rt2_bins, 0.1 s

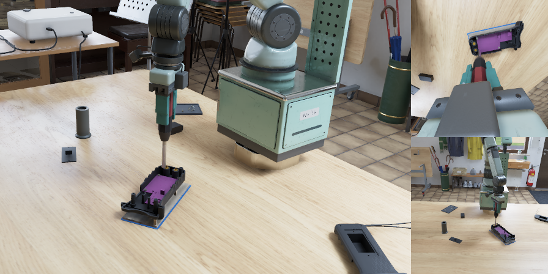R 361 -5 954, 0 0 -100, 85 53 0, 30. Camera 1019 914 1405, -59 -70 -40, -78 63 6

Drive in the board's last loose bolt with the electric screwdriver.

0 124 135 129 128 128 128 254
